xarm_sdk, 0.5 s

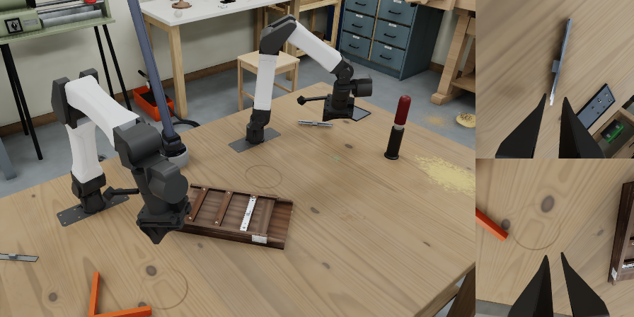R 398 -247 121, 16 13 -98, -64 77 0, 18. L 157 551 52, -31 35 -89, -59 66 46, 23. Camera 1027 -464 782, -67 47 -58, 59 81 -2
right.set_servo_cartesian([398.2, -246.8, 120.8, -179.8, 12.1, -140.0])
right.set_gripper_position(199)
left.set_servo_cartesian([157.0, 550.6, 52.4, 152.3, 0.0, -138.6])
left.set_gripper_position(261)

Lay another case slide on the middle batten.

right.set_servo_cartesian([359.7, -316.7, 121.4, -180.1, 14.3, -173.4])
right.set_gripper_position(194)
left.set_servo_cartesian([154.9, 552.5, 46.7, 152.3, 0.0, -138.8])
